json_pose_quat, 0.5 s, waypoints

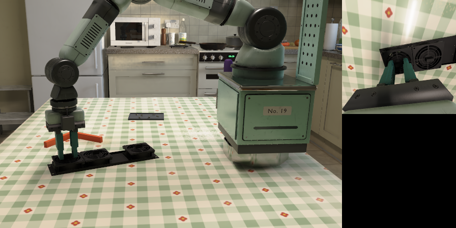R 553 59 42, -1 0 -100, -93 -36 1, 26. Camera 362 1009 400, -10 -96 -25, -100 10 1
{"arm": {"position": [0.553, 0.059, 0.042], "rotation": [0.002, 0.824, -0.567, -0.003], "gripper": 0.026}}

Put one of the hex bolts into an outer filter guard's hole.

{"arm": {"position": [0.553, 0.059, 0.063]}}
